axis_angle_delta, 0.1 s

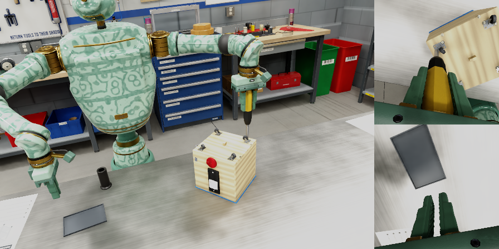R 548 -237 172, 0 0 -100, 100 0 0, 9. L 498 461 317, -1 -1 -100, 1 -100 1, 28. Base. Camera 1318 51 730, -87 19 -46, 26 96 -9

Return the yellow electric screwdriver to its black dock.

right position: 0.1 0.0 0.0; gripper: 0.9
left position: 0.0 0.0 -0.4; rotation: 0.43 0.89 -0.13 0.2; gripper: 0.0
base: 0.0 0.0 0.0
